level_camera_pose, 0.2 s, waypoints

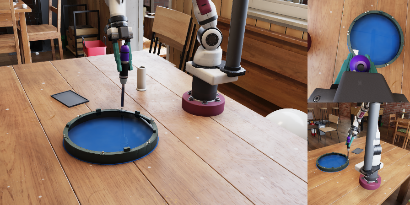R -90 384 1148, 17 91 -38, -86 -5 -50, 30. Camera 585, 1 41 91, 100 -3 0
R478596537517591462414495450030

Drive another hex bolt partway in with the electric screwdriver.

R480597539511591460414488450000
